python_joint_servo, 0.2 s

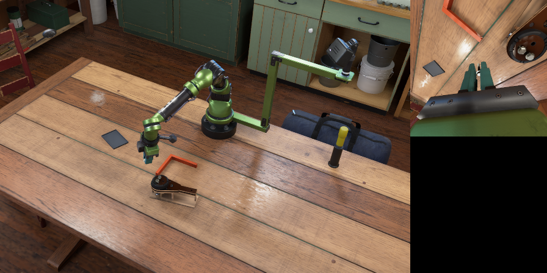R joints -20 39 -37 84 -14 80 2, 455 -89 125, -12 -22 -97, 62 74 -25, 13. Camera 1486 705 1348, -67 -35 -65, -49 87 3
arm.servo_j([-0.347, 0.678, -0.645, 1.473, -0.247, 1.392, 0.033])
arm.gripper.move(0.013)

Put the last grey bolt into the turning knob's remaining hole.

arm.servo_j([-0.382, 0.681, -0.666, 1.430, -0.137, 1.435, 0.222])
arm.gripper.move(0.000)
